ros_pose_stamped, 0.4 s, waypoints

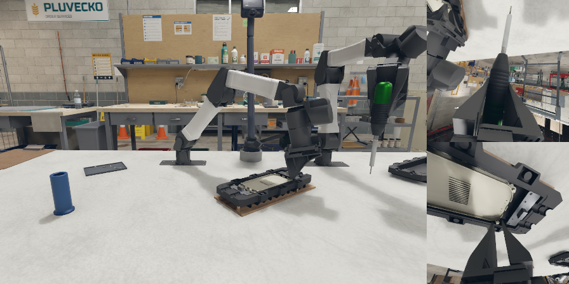R 335 82 54, 8 24 -97, -94 34 0, 17. L 405 273 253, 60 -57 -57, 69 73 0, 35. Camera 1019 -143 312, -97 -3 -22, -3 100 0
right_pose: {position: {x: 0.3345, y: 0.0822, z: 0.0535}, orientation: {x: -0.568, y: 0.813, z: 0.073, w: 0.102}}
right_gripper: {position: 0.0169}
left_pose: {position: {x: 0.4053, y: 0.2734, z: 0.2525}, orientation: {x: 0.327, y: 0.823, z: -0.173, w: 0.432}}
left_gripper: {position: 0.0352}

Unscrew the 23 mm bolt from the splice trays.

right_pose: {position: {x: 0.3346, y: 0.0822, z: 0.0535}, orientation: {x: -0.292, y: 0.948, z: 0.038, w: 0.123}}
left_pose: {position: {x: 0.4059, y: 0.2725, z: 0.2525}, orientation: {x: 0.331, y: 0.821, z: -0.176, w: 0.431}}
left_gripper: {position: 0.0254}
